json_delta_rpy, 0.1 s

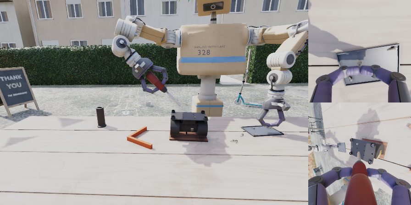R 473 -313 230, -3 70 -72, 0 -72 -70, 23, tips 0 -20 130, 0 19 130. L 422 189 27, 0 1 -100, 4 -100 -1, 0, tips 0 8 127, 0 -7 128. Base. Camera 1154 -297 366, -96 -7 -28, -7 100 -2

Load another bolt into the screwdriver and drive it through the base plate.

{"right": {"position": {"x": -0.1, "y": 2.5, "z": 0.0}, "grip": 0.06}, "left": {"position": {"x": 0.3, "y": 0.1, "z": 3.3}, "rotation": {"roll": 0.0, "pitch": -0.5, "yaw": 2.0}}}
